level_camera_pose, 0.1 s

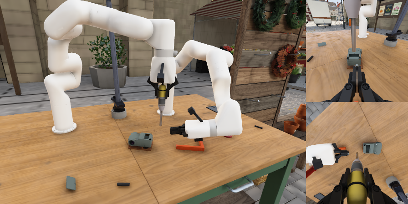R 45 200 695, 0 100 1, -99 0 15, 31. L 115 383 697, -97 19 15, 15 -1 99, 2. Camera 480, 1 33 94, 100 -3 0
R511550424500600501401500515031 L529596424403519515515499599002

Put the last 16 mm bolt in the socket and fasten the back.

R511550424500600501401500515001 L522597422402515515515500599000
